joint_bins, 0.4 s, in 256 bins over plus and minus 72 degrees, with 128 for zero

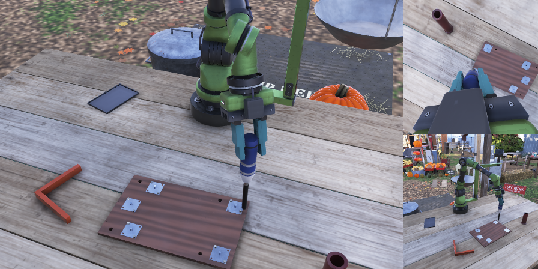R joints -8 7 20 108 -12 52 -25, 384 204 975, 29 22 -93, 61 -79 0, 34. Camera 966 331 1502, -72 -29 -64, -36 93 -1

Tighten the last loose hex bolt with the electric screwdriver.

128 128 128 128 129 128 125 1
